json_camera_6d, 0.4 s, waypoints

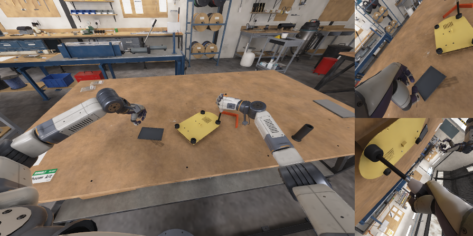R 262 -124 742, -14 -60 79, -98 18 -4, 0, tips 35 64 103, 20 38 67, 5 37 67, -9 33 63, -22 31 61. L -194 21 632, 0 75 66, -37 62 -69, 3, tips 18 -34 106, 18 -60 108, 6 -44 74, -10 -40 66, -22 -39 59. Base. Head 12 42. Camera 581, 0 -75 -67
{"right": {"position": [0.262, -0.124, 0.742], "rotation": [0.119, 0.782, 0.612, -0.983, 0.178, -0.036], "gripper": 0.000, "thumb": [0.035, 0.064, 0.103], "index": [0.020, 0.038, 0.067], "middle": [0.005, 0.037, 0.067], "ring": [-0.009, 0.033, 0.063], "little": [-0.022, 0.031, 0.061]}, "left": {"position": [-0.194, 0.021, 0.632], "rotation": [0.927, 0.246, -0.282, -0.374, 0.615, -0.694], "gripper": 0.003, "thumb": [0.018, -0.034, 0.106], "index": [0.018, -0.060, 0.108], "middle": [0.006, -0.044, 0.074], "ring": [-0.010, -0.040, 0.066], "little": [-0.022, -0.039, 0.059]}, "base": [0.000, 0.000, 0.000], "head": [0.206, 0.731]}

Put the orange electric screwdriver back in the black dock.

{"right": {"position": [0.263, -0.134, 0.733], "rotation": [0.121, 0.771, 0.625, -0.983, 0.181, -0.033], "gripper": 0.000, "thumb": [0.035, 0.066, 0.102], "index": [0.021, 0.047, 0.057], "middle": [0.005, 0.046, 0.058], "ring": [-0.010, 0.044, 0.053], "little": [-0.021, 0.039, 0.047]}, "left": {"position": [-0.193, 0.021, 0.633], "rotation": [0.928, 0.245, -0.282, -0.374, 0.614, -0.695], "gripper": 0.003, "thumb": [0.018, -0.035, 0.107], "index": [0.018, -0.060, 0.108], "middle": [0.006, -0.044, 0.074], "ring": [-0.010, -0.040, 0.066], "little": [-0.022, -0.039, 0.059]}, "base": [0.000, 0.000, 0.000], "head": [0.205, 0.731]}
